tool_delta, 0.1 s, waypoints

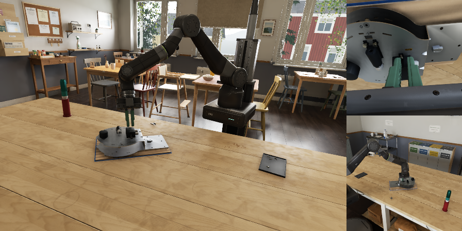R -179 375 897, 15 90 -42, 95 -1 31, 10. Base. Camera 1227, 2 34 94, 100 -5 0

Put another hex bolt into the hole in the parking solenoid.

R472535492500510499500 B500500500
